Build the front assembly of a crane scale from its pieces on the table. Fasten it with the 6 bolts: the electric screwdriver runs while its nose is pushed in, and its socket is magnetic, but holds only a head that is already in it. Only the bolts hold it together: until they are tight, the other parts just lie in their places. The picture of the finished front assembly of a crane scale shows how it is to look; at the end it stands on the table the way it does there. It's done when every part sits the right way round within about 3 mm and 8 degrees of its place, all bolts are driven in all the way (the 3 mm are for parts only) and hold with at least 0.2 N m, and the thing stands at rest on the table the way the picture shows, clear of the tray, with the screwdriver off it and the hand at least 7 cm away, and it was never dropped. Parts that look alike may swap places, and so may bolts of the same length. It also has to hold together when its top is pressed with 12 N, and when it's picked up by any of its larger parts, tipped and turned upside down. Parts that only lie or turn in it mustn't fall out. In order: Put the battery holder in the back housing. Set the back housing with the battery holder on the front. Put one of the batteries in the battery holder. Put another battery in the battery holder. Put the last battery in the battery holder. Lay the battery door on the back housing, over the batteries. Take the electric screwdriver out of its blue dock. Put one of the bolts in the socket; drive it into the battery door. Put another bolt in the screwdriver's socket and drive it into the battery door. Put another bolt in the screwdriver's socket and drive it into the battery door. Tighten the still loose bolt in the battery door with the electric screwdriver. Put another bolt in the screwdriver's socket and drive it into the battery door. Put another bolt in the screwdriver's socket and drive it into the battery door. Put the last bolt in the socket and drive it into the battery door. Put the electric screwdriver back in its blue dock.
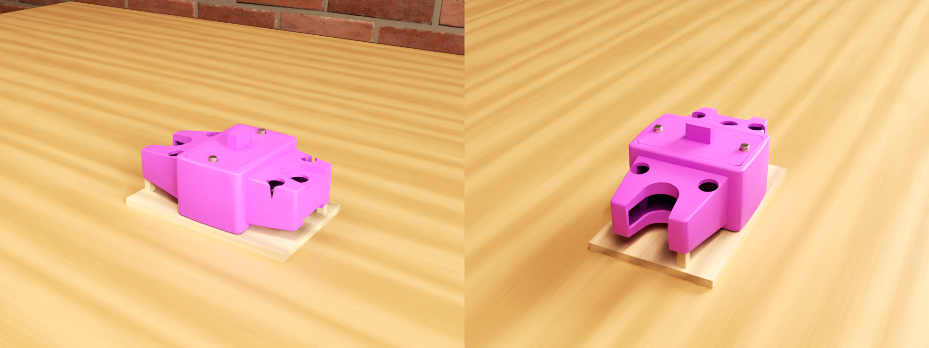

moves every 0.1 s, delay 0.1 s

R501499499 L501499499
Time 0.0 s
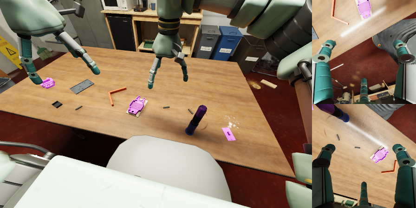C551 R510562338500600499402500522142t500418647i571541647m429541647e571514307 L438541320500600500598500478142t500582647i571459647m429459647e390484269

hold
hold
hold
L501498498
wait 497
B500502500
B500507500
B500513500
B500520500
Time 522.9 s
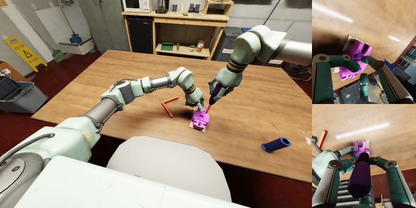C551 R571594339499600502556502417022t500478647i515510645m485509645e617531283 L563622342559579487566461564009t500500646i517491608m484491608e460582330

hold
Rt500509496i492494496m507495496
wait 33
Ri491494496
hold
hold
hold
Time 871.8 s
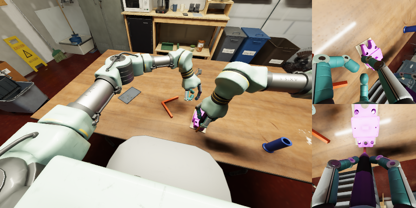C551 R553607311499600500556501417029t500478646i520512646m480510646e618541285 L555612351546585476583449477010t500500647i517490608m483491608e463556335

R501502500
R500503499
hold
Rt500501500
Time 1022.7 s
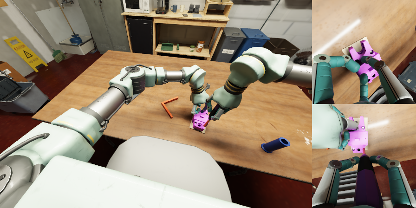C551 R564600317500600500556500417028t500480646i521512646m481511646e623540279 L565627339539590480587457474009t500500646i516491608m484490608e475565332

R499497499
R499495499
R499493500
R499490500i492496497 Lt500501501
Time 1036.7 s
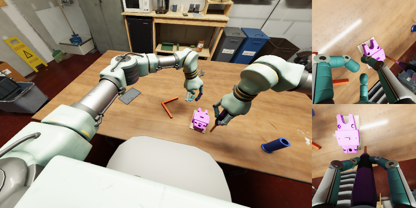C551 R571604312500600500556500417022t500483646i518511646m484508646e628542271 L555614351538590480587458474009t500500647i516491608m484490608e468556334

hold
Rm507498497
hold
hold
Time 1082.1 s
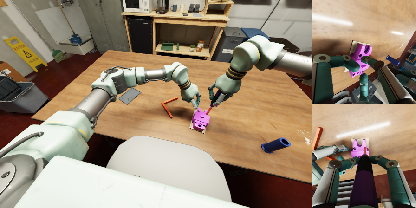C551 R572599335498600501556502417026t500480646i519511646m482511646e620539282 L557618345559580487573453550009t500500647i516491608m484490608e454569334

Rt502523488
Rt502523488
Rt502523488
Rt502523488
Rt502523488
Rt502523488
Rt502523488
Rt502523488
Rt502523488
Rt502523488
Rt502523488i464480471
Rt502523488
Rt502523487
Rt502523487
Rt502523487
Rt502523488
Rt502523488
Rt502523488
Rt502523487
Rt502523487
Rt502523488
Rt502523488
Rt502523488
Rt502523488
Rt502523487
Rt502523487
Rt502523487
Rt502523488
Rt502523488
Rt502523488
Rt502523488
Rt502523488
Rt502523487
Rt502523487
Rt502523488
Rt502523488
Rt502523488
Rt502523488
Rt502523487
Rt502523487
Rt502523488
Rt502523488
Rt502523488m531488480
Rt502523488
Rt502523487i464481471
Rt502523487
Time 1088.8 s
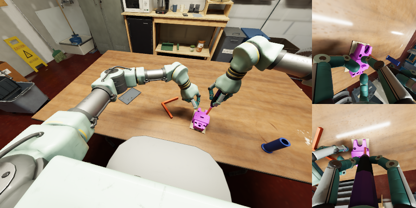C551 R572599336498600501556502417026t500480646i519511646m482511646e620540282 L557618345559580487573453549009t500500647i516491608m484490608e454570335

R499513499t502517492i470484480m526492486
R499514499t502516492m525492486
R500516499t500520489i473484483m525484483
R500518499t500519490i473484484
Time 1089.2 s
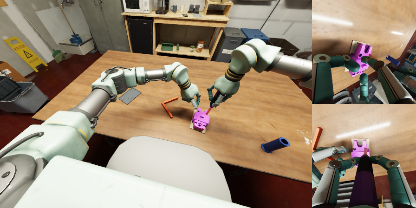C551 R576600336498600502555503417026t500480646i520511646m483512646e624540283 L561617346559580487574453549009t500500647i516491608m484490608e458568336

Rm525484484
R501519499m525485484
R501519499
R501520498i474484484
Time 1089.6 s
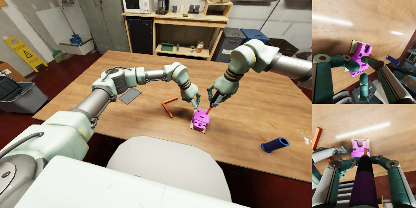C550 R573602337498600502555503416026t500481645i520512646m482511646e621542284 L558619347559580487574453549009t500500647i516491608m484490608e456570337

hold
hold
hold
hold
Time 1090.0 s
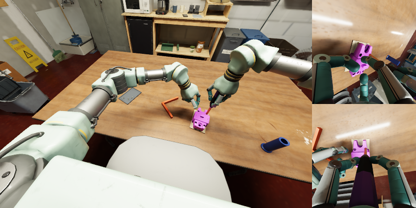C550 R573602337498600502555503416026t500481645i520512646m483511645e621542284 L558619347559580487574453549009t500500647i516491608m484490608e456571337

R501520498
hold
hold
hold
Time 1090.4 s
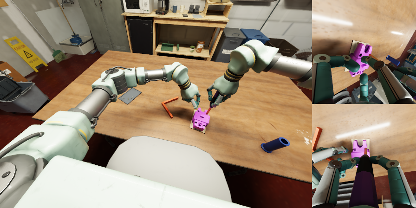C550 R573602337498600502555503416026t500481645i520512646m483511645e621542284 L558619347559580487574453549009t500500647i516491608m484490608e456571337

Rm524484485
R502520499
hold
hold
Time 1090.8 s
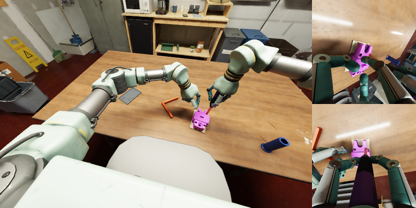C550 R573602337498600502555503417026t500481645i520512646m483511645e621542284 L558619347559580487574453549009t500500647i516491608m484490608e456570337

hold
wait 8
Re501509500
hold
hold
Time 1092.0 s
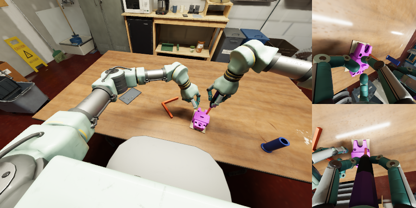C550 R573602338498600502555502416026t500481645i520512646m483511645e621542284 L558619347559580487574453549009t500500647i516491608m484490608e456570337

hold
hold
hold
hold
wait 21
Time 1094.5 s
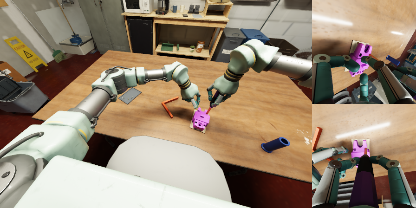C550 R573602338498600502555503416026t500481645i520512646m483511645e621541284 L558618347559580487574453549009t500500647i516491608m484490608e456570337

hold
hold
hold
hold
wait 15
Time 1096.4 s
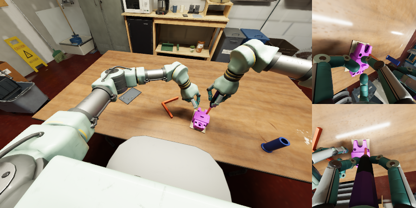C550 R573602338498600502555503416026t500481645i520512646m483511645e621541284 L558618347559580487574453549009t500500647i516491608m484490608e456570337

hold
hold
hold
hold
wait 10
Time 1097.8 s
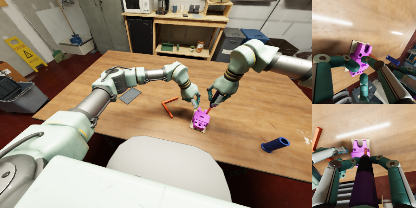C550 R573602338498600502555503416026t500481645i520512646m483511645e621541284 L558618347559580487574453549009t500500647i516491608m484490608e456570337

hold
hold
hold
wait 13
R501518498t500514493i478487489m519487489 L502500499
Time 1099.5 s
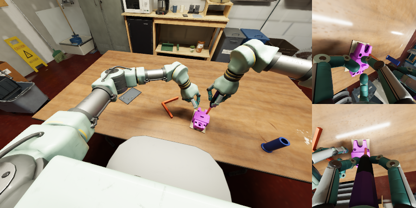C550 R573602338498600502555503416026t500481645i520512646m483511645e621541284 L558618347559580487574453549009t500500647i516491608m484490608e456570337

R502513499t500509496i484491493m514491493 L505502497
R502507500t500506498i488493496m509493496 L509504494
R501502499t500504498i491495497m507495497 L512506491
R500498498t500503499i493496498m505496498 L514505489
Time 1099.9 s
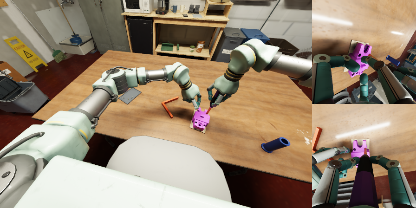C550 R573602338498600501555502416027t500480646i520512646m482511646e621540284 L560619346559580487574453549009t500500647i516491608m484490608e457571337

R500495497t500502499i495497498m504497498 L513505488
R499495497t500502500i496497499m503498499 L511505488
R499497497t500501500i496498499 L506507491
Ri497498499m503499499 L502507494
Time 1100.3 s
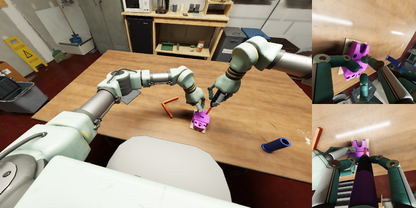C551 R572600336498600501556502417029t500478646i521512646m481511646e620539282 L563621341559580487573454550009t500500647i516491608m484490608e460571333

Rt500501499m502499499 L499507495
Ri497499499 L499507496
L498510497
Rm502500500 L498510498
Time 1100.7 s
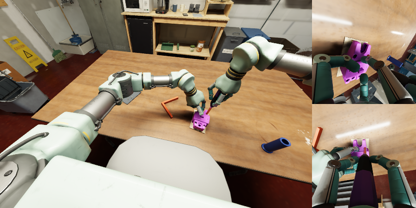C551 R572600336498600501555502417030t500477646i521512647m480511646e620539282 L564624339559580487573453550009t500500647i516491608m484490608e460573333

Rt500501500i498499499 L498507498
Rm501500500 Lt500501500
hold
R499499500
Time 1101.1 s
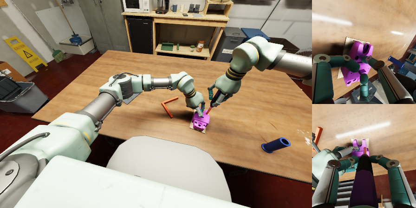C551 R572600336498600501556502417031t500477647i521512647m480511647e620539282 L564626339559579488573453549009t500500647i516491608m484490608e460575333

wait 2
Lt500499501
hold
Rt500504498i494497498m505497498
Rt500507497i491495496m508495496
R499498499i490495496m508495496
R500496499
R500493499
R500491499
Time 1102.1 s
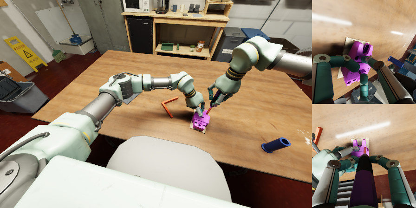C551 R572600336498600501556502417028t500478646i521511646m481510646e620539282 L564626339560579488573453549009t500500647i516491608m484490608e460575333

R499489500m508497497
R499488500 Lt500501500
R499490501
R500493504
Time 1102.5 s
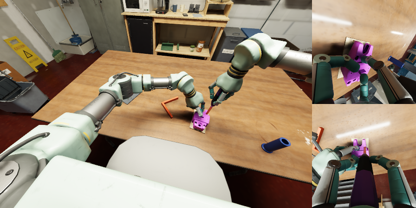C551 R572597336498600501556502417028t500478646i521512646m481510646e620537282 L564626339560579488573453549009t500500647i516491608m484490608e460575333

R500496505
R500497504
L499503499
hold
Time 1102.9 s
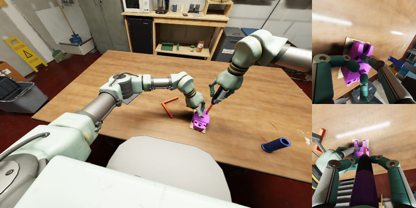C551 R572596337498600501556502417028t500478646i521512646m481511646e619536283 L564626339560579488573453549009t500500647i516491608m484490608e460575333

hold
Ri491494497
hold
Ri491494496
hold
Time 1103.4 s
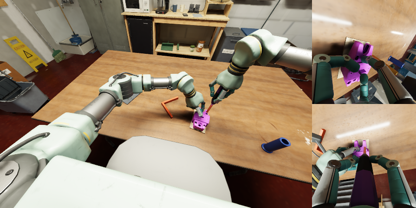C551 R572596337498600501556502417028t500478646i521511647m481511646e619536283 L564626339560579488573453549009t500500647i516491608m484490608e460575333

Ri491495496
hold
L500495499
L500484499
L499477501
L495476505
L485480511
